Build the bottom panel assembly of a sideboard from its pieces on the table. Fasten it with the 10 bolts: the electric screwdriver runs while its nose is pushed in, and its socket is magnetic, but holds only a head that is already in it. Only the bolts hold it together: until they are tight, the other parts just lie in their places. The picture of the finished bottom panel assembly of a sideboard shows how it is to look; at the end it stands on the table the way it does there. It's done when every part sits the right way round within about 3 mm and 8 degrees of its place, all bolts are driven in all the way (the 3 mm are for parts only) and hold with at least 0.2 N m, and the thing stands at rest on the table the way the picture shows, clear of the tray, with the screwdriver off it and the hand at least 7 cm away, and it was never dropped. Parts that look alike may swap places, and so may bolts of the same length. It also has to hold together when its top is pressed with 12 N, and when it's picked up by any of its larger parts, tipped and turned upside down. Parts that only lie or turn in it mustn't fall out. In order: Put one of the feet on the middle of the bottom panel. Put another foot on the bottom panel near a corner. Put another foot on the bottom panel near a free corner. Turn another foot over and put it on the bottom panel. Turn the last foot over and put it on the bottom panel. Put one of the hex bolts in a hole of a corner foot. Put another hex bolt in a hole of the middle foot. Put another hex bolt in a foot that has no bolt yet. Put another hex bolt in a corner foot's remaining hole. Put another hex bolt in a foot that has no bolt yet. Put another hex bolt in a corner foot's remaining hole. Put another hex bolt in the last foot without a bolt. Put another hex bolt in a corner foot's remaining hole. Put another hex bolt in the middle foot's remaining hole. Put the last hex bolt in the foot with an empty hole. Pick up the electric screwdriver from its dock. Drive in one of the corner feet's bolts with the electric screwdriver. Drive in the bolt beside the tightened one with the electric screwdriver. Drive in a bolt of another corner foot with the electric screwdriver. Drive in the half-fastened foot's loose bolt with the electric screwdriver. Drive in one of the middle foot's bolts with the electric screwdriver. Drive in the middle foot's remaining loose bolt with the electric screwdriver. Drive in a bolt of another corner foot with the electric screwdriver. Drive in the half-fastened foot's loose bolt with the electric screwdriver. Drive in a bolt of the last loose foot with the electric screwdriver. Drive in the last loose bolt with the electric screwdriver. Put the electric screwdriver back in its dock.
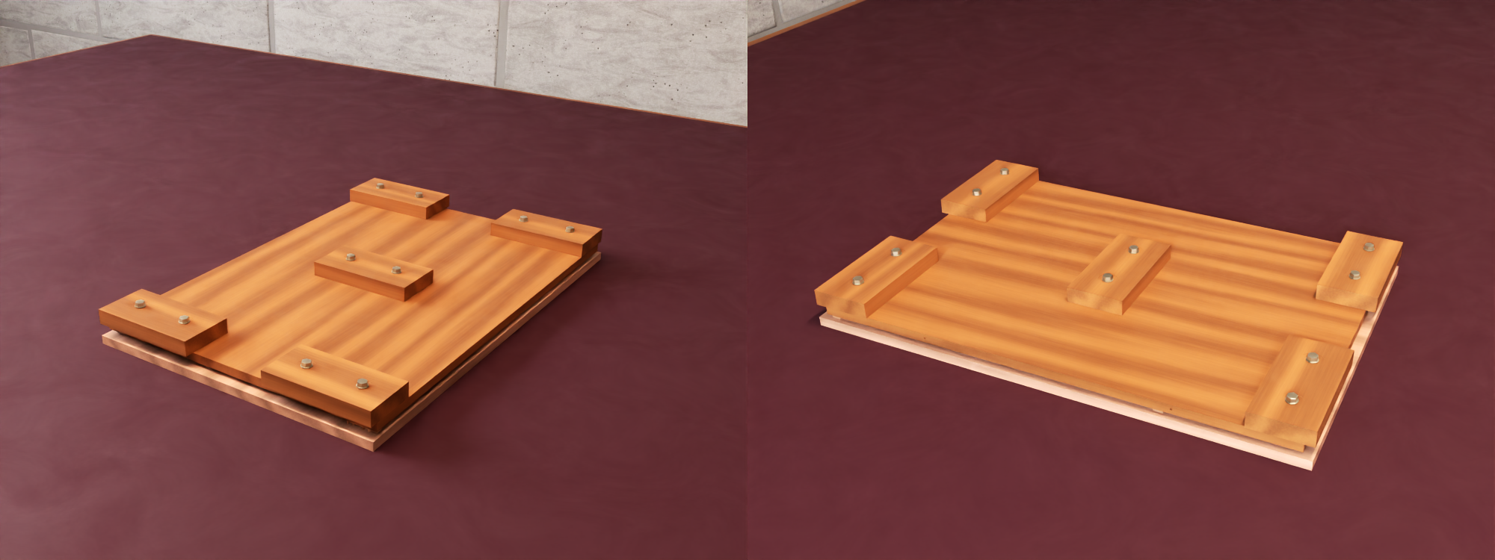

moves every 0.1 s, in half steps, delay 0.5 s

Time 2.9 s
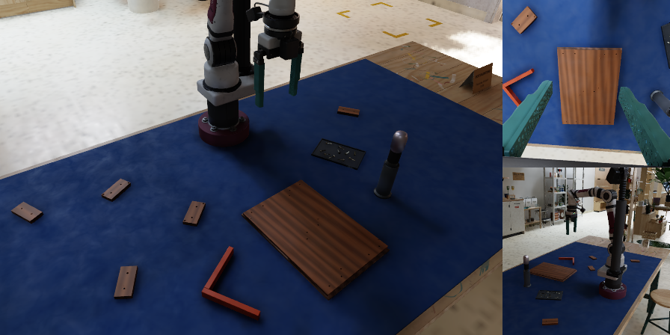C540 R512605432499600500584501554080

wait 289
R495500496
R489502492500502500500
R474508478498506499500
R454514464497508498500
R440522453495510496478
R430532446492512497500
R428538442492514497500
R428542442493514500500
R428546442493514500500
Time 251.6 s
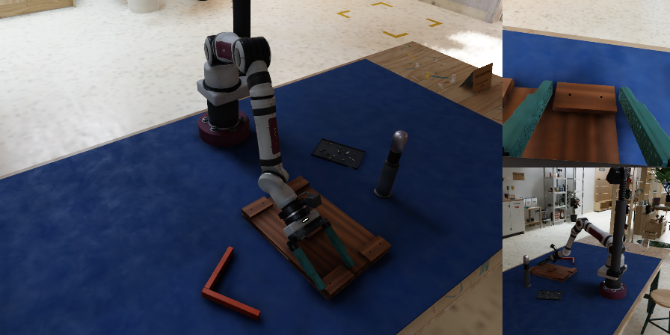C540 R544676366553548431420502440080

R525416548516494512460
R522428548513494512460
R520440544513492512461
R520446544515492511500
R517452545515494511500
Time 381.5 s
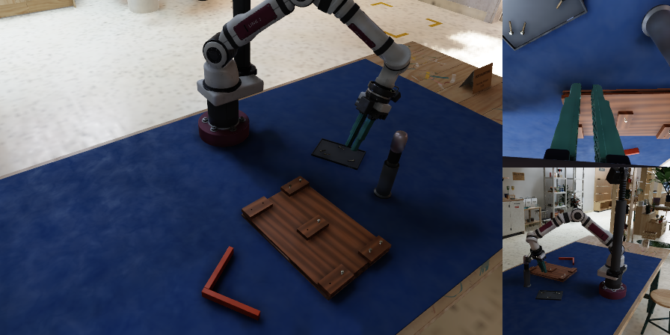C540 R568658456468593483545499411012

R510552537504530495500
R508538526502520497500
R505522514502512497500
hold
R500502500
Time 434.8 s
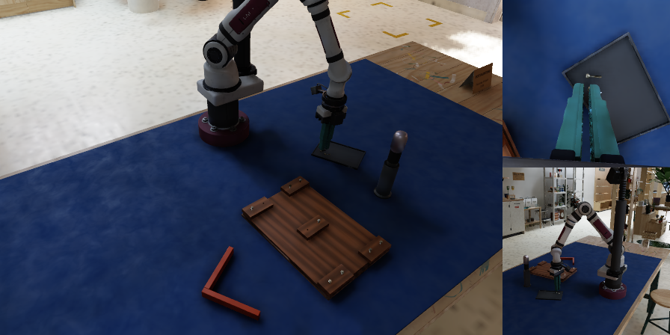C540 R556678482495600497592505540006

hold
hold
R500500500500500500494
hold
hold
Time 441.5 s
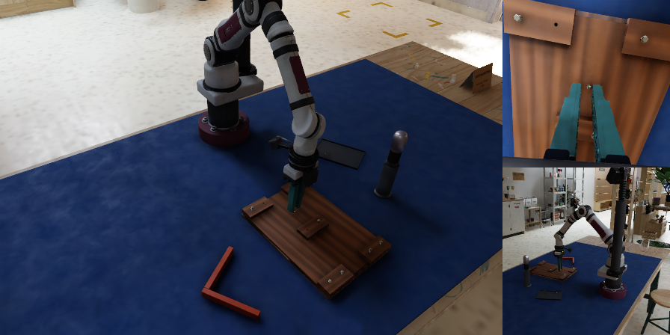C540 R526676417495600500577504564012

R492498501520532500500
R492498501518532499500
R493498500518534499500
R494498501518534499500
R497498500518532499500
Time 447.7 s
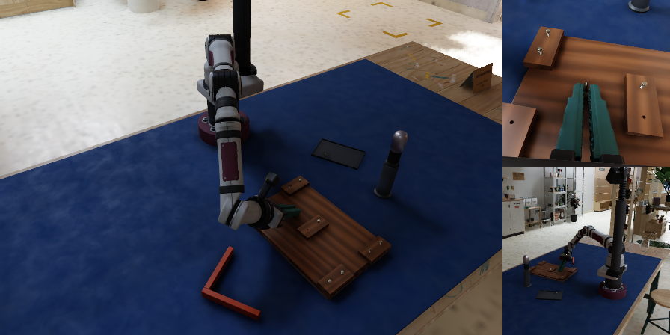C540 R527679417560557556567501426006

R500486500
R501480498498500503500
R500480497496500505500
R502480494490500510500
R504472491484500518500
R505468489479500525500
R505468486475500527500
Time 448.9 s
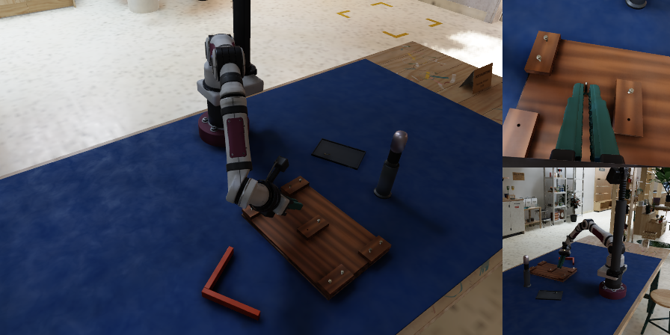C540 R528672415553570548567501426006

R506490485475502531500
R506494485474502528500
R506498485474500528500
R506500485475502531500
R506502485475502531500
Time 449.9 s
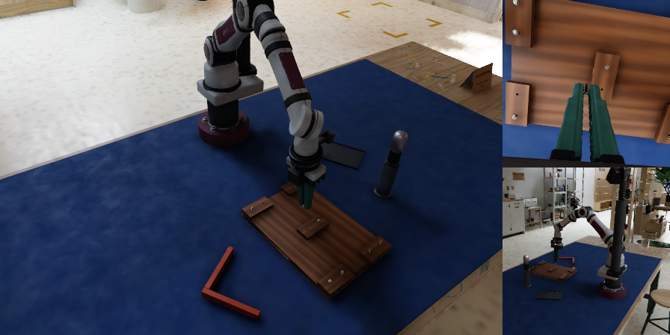C540 R531664408510599509565500424006

R503528485477502528500
R502526487481500523500
R503520492487500515500
R502512497492500507500
hold
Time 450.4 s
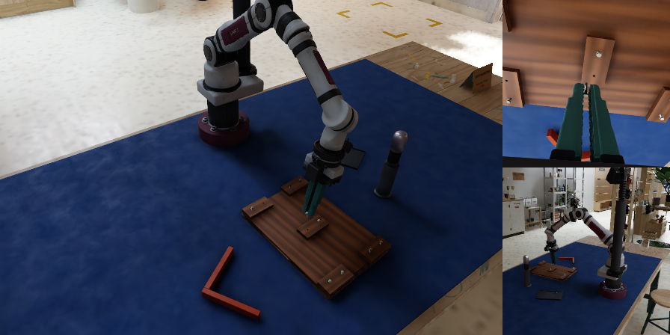C540 R533667403480597484563500422006

hold
R500500500500500500500
hold
hold
hold
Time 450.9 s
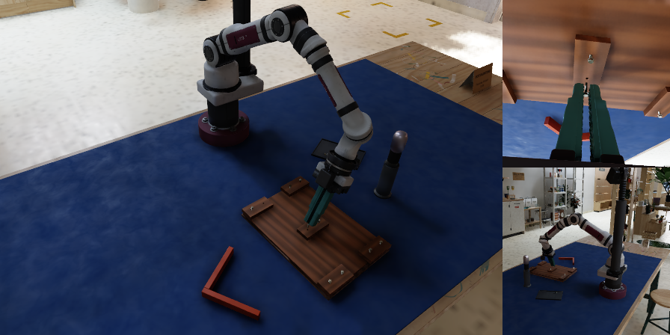C540 R534673401464589471562500422006

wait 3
R500504500502500501500
R500506500
R500506500503500500500
R500504500503500500500
R498504499
R500506500
R500506500
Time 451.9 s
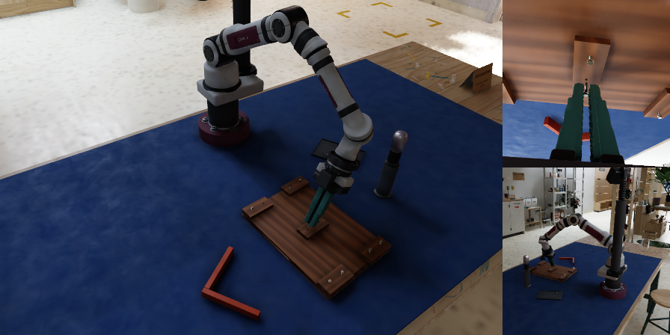C540 R534673401464589471562500422006

R500506500
R500508500
R500506500
R500506500
R500506500
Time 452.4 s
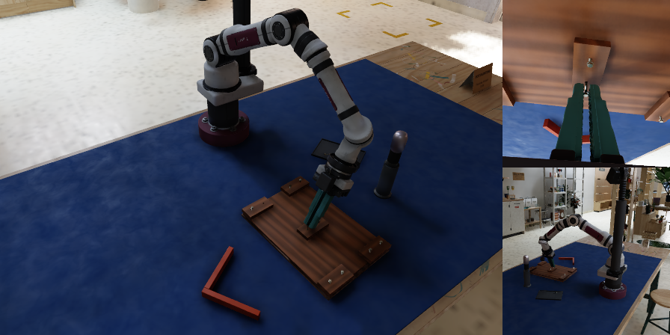C540 R534675401463589472562501422006

R500506500
hold
hold
R500500500500500500514
R500500500500500500506
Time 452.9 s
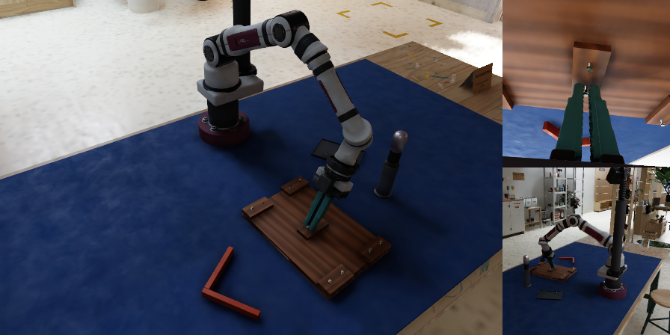C540 R534676401464589473562501422006

hold
hold
hold
hold
hold
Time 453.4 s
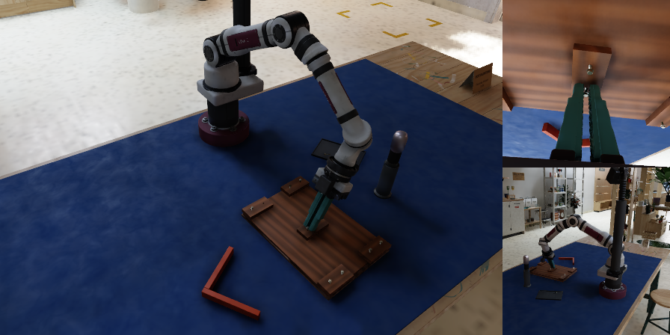C540 R534677401464589473562501422006

hold
hold
hold
hold
hold
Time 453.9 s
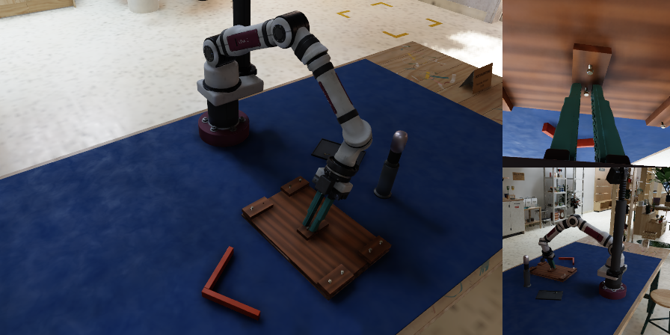C540 R534677401464589473562501422012

hold
hold
hold
hold
hold
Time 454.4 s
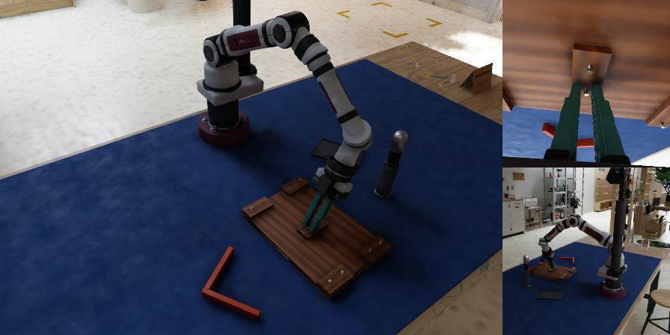C540 R534677401464589473562501422012

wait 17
R500496500
R500486500
R500480503
R504484505503498500500
R505490514507494500500
R511490525514486498500
R519488539520480497497
R523490547524474495507
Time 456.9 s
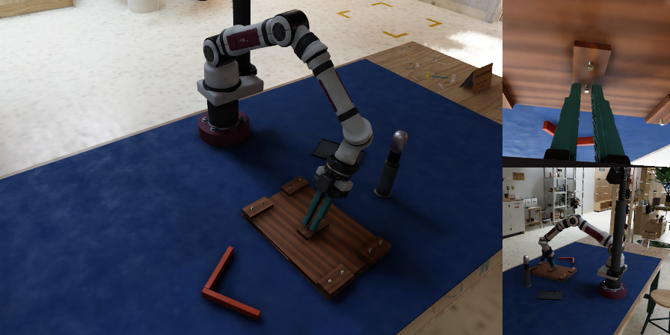C540 R534676401464589473562501422012

R525494551526472495500
R527496552526470492500
R528496553526470492500
R528494553524470491500
R528494553523470489500
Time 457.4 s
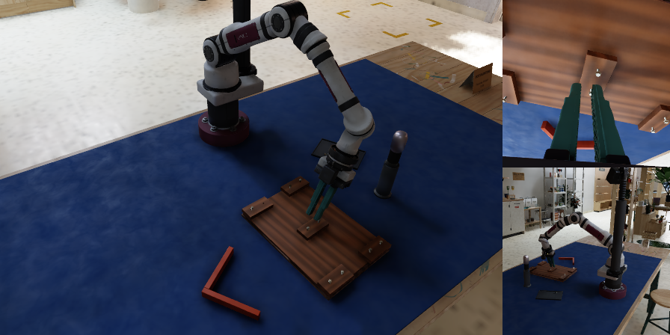C540 R537672407468592478571508430011

R528494553523470489500
R530494554521470488500
R530494554521468485500
R531492552521468485500
R531492552519468484500
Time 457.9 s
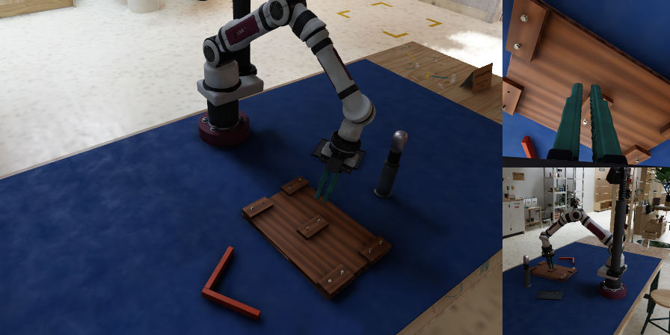C540 R544670420479597491588515454009

R531492552516468485500
R531492552515468483500
R529490551514468481500
R529490548513468479500
R529490548513468479500
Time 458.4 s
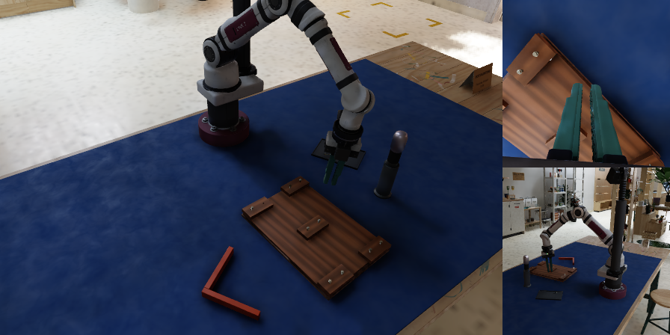C540 R552669434490599503598510483009

R529490548510468480500
R529488546508468479500
R527488545507468478500
R525490543505470476500
R526490542502470477500
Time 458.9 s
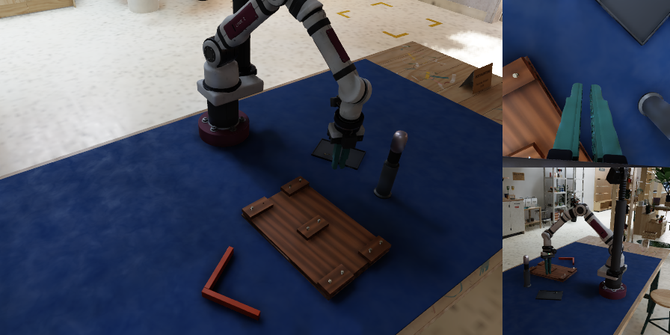C540 R559666446502599513599496509009

R525490541499468477500
R524490538498468476500
R521490535495470476500
R520492534492470477500
R518494530491470478500
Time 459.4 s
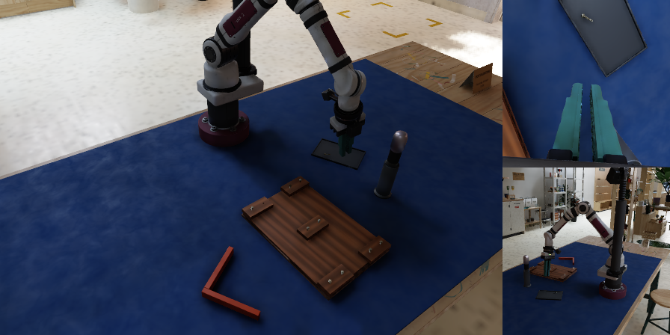C540 R566663459518596521589475538009

R514496528489470477500
R511498525488470479500
R508500523484470481500
R505504521482472484500
R500508520479472485500
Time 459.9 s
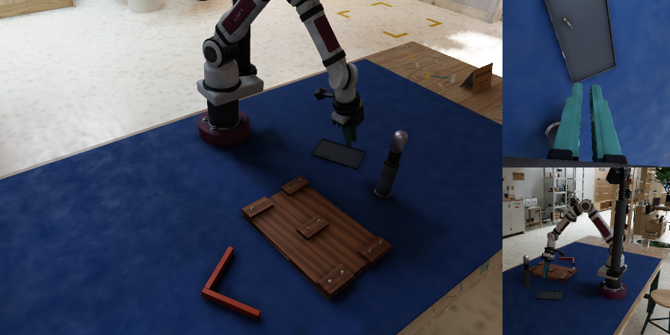C540 R572661468530592523568462563009

R496512519478470486500
R491514516478470489500
R486518512477472491500
R479524512476472495500
R473530513474470498500
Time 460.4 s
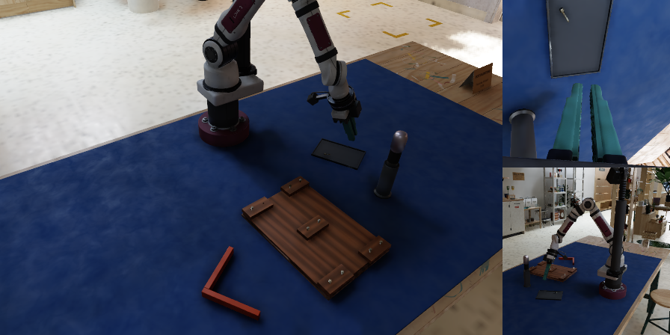C540 R574661475540590520542463583009

R470534510474470501500
R466538510476470502500
R463544510478472503500
R466542510481476506500
R475532504486484505500
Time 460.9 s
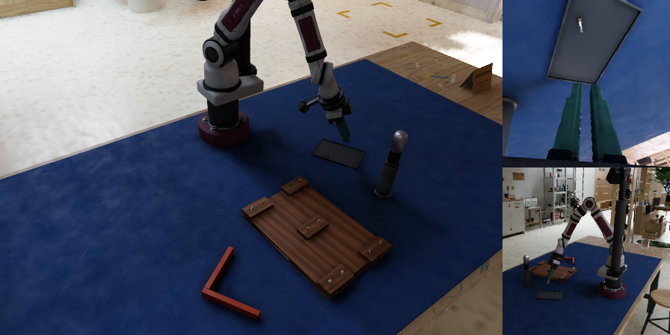C540 R570666478543590512516479596009

R486518502493492502500
R494508501
R499502502499498502500
R500500500
hold
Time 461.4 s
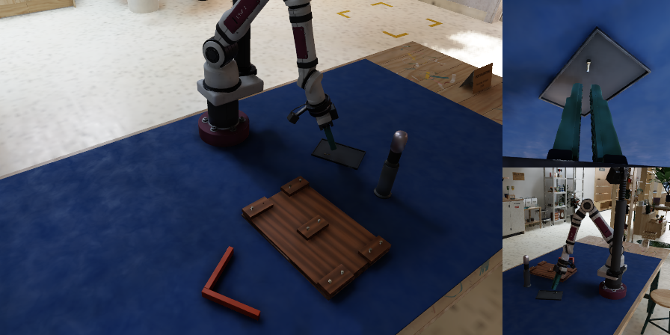C540 R562676481539592505494497600009

hold
hold
hold
hold
hold
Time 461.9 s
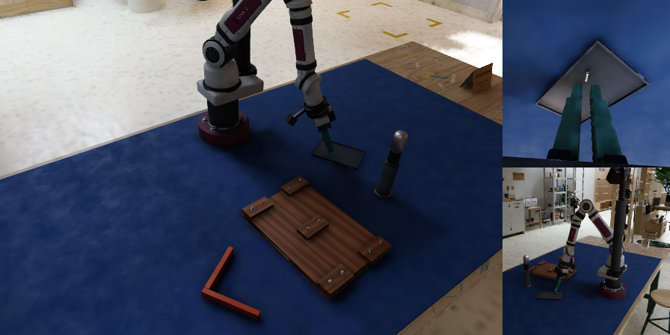C540 R561678481537593503490500600009

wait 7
R497502500500502500500
R496506499
R491514498502502501500
R487518498500504503500
R488518499
R493516500
R498510499
R500506500
R500502500500502500500
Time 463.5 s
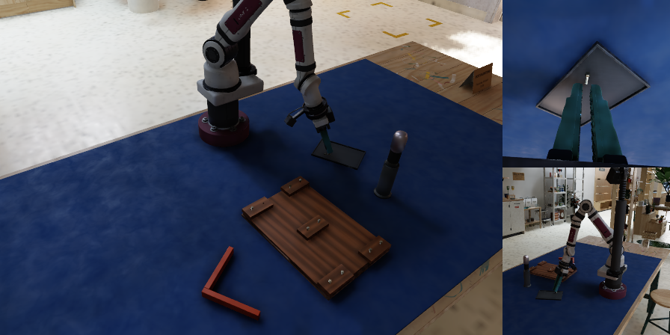C540 R560679481537593503491500600009

R500502500500502500491
hold
hold
hold
hold
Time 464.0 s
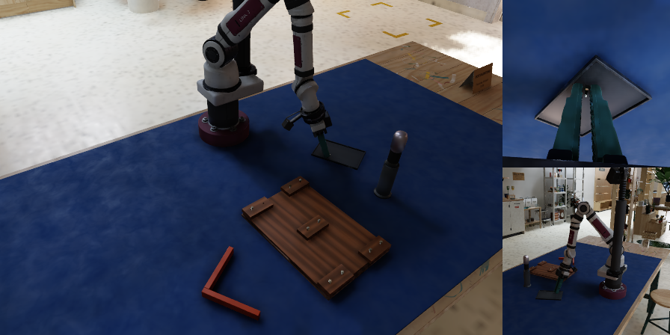C540 R558683481536593503493500600009

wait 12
R500494500
R502486501
R504478501501498498500
R510478503502496497500
R525466506508494493500
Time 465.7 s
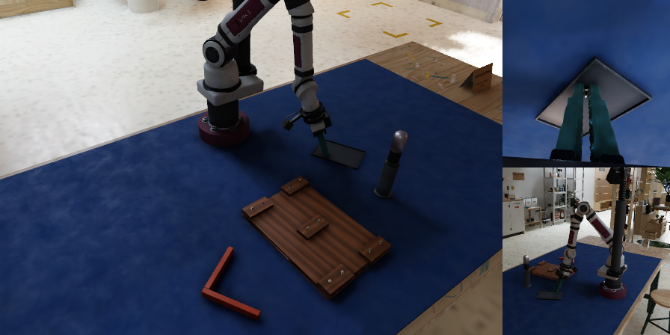C540 R558683481536593502494500600006

R546448511512488487500
R556438519518482486500
R554438527522478487500
R541444532527476490500
R527452535529474494500
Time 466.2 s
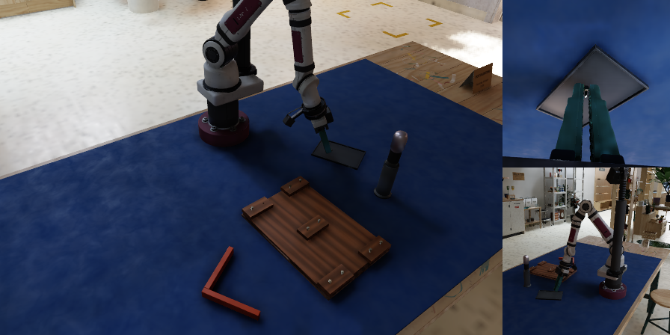C540 R559679481537593503492499600006

R508464530529472501500
R488476526527472510500
R473486520524474518500
R460494510521476523500
R449502502517478527500
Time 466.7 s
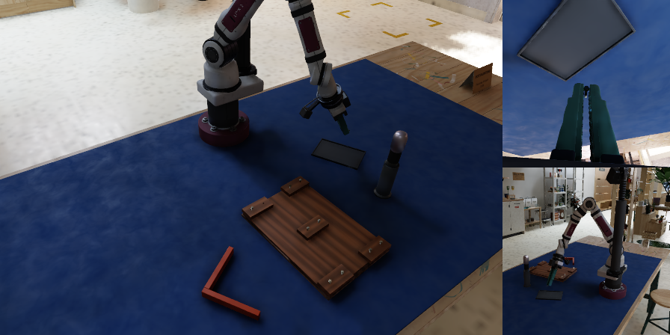C540 R572664487544586527474483595006

R443506493512480531500
R437510484507482535500
R435514474503482537500
R433516466500484537500
R434516462496486536500
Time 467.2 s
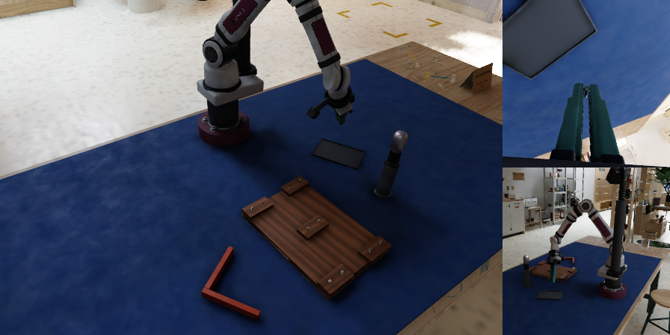C540 R566659492524582552458460582006

R433516456493488537500
R435516450490488537500
R437516444486490537500
R440516443483492537500
R442514440481492536500
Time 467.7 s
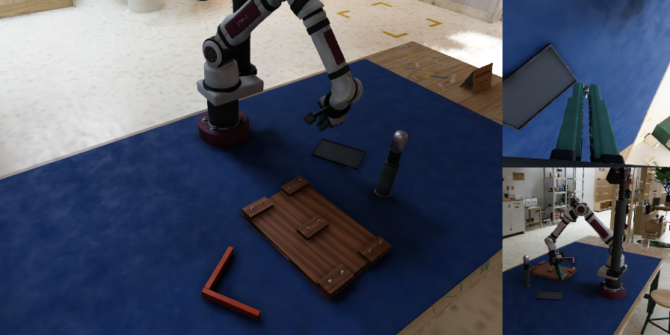C540 R550662486490581557462444574006

R447514437480492535500
R450512436478494533500
R453510436476494532500
R454508434473496530500
R458508432472496529500
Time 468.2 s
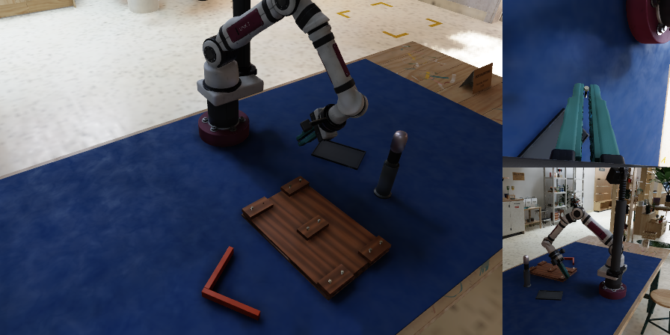C540 R535665473463579548474441577006

R462508433472496529500
R466508435473496527500
R466508435469496525500
R467506436468496524500
R472506437468496524500
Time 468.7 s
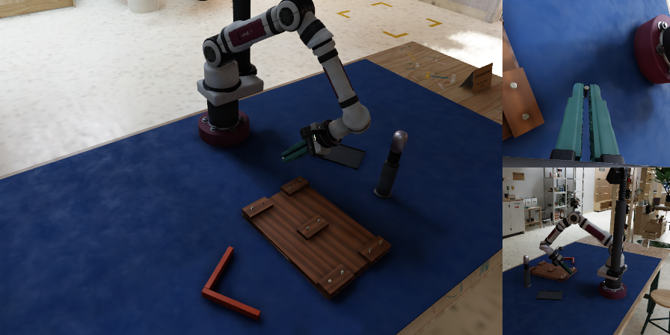C540 R522668457439573532487452586006

R474508437468498524500
R477512441467498521500
R480516446470496518500
R486514458475496514500
R493512472484498508500
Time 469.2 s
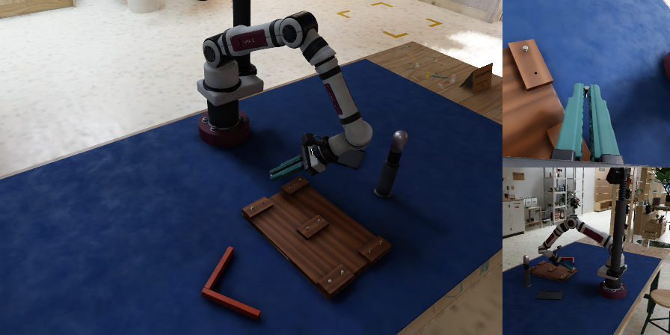C540 R512669438422561511495476597006

R497508488490498503500
R499504494
hold
hold
hold
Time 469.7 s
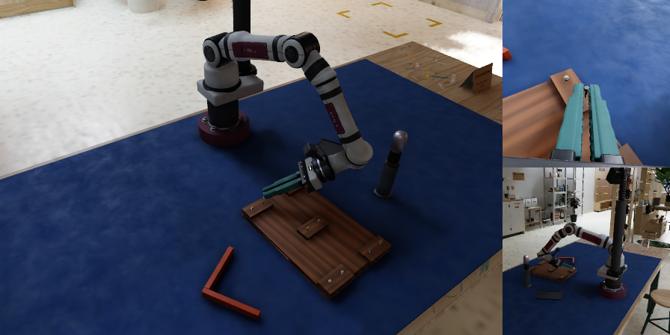C540 R507672425413548496496501600006

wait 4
R500502500
R500504500501500498500
R500506500
R500506500501500498500
R500506500
R500506500
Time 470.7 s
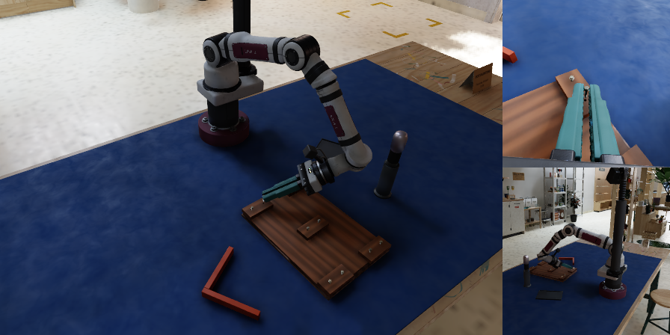C540 R507673423412548494495503600006

R500506500
R500506500
R500506500
R500506500
R500504500
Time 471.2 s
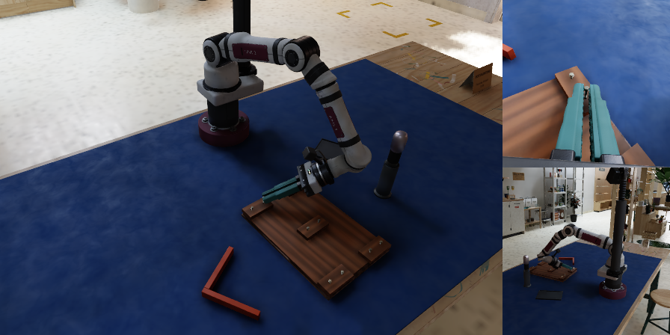C540 R507674423413549495495502600006

R500504500
hold
R500502500498500499514
R500500500500500497506
hold
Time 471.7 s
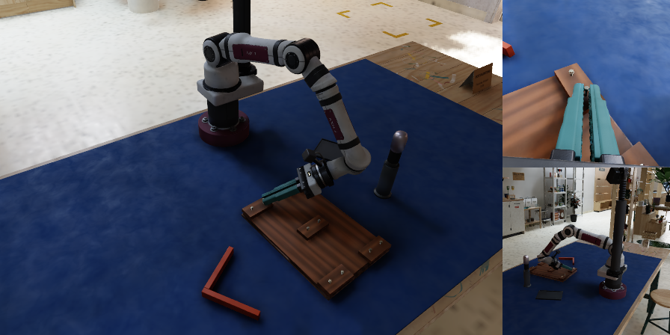C540 R507676423413549495495502600006

hold
hold
hold
hold
hold
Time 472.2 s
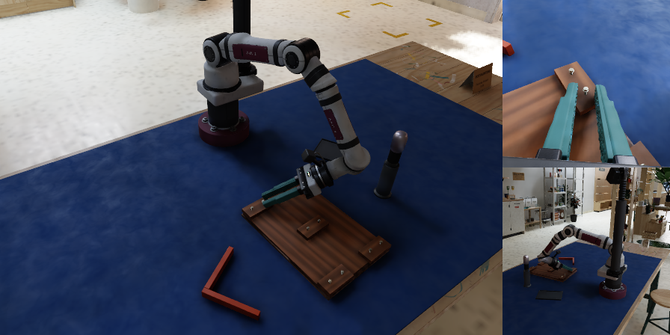C540 R507676423413550494495503600016

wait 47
R500492500
R500482500
R500480503500502500500
R501486506500504500500
R503486512498512496500
R506482522496520492540
R512480531493528490540
R516480536494534488540
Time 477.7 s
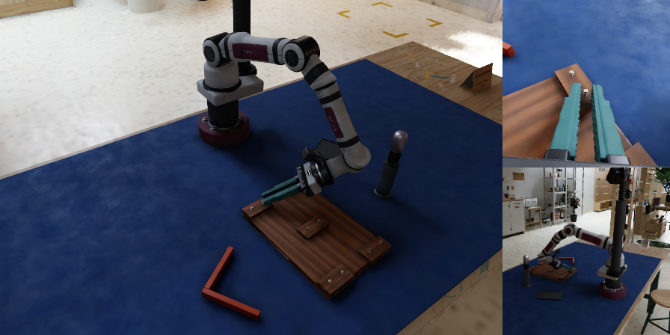C540 R507675423413550494495503600012

R521482535494536488540
R526484536494536488531
R530486534494536488500
R532486531495538489500
R534486528495538489500
